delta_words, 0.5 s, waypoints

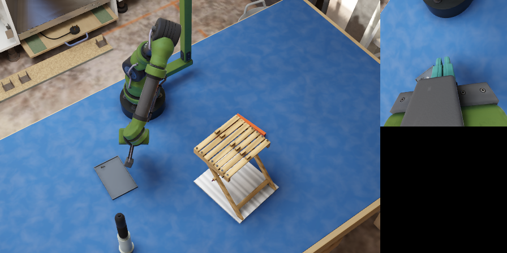R -191 1509 1035, -14 86 49, 99 12 7, 6. Camera 1605, 0 81 59, 100 0 0

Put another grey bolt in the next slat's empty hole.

R right 23 up 36 away 23 tipaway 16 ccw 35 tipleft 3 close 6
